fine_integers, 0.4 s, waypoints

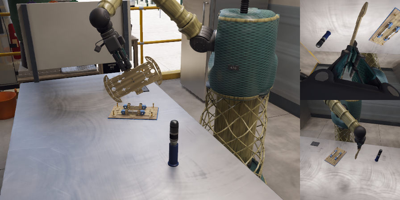R 703 -391 384, -22 36 -91, -89 -46 3, 2. Base. Camera 1777 254 750, -83 -40 -39, -43 90 -1
70266,-39129,38402,-24591,15095,5701,230,0,0,0

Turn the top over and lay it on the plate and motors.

67326,-43854,38524,-23934,15761,5556,0,397,3,134
